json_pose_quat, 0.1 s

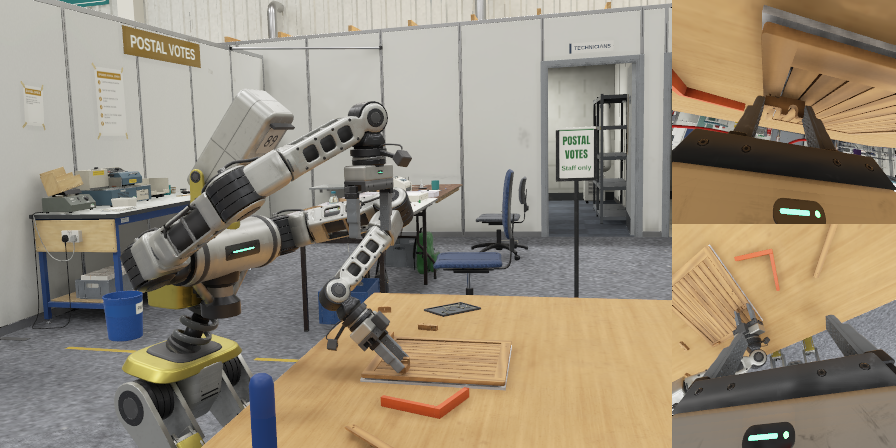R 463 -37 362, 0 0 -100, 0 -100 0, 110. L 426 142 40, 68 19 -71, -28 96 0, 53. Base. Camera 1131 -1208 529, -53 84 -12, 85 53 -4
{"right": {"position": [0.463, -0.037, 0.362], "rotation": [0.002, 1.000, 0.001, -0.001], "gripper": 0.110}, "left": {"position": [0.426, 0.142, 0.040], "rotation": [0.376, -0.128, 0.916, 0.053], "gripper": 0.053}, "base": [0.000, 0.000, 0.000]}

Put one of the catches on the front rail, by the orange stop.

{"left": {"position": [0.426, 0.141, 0.037], "gripper": 0.043}}
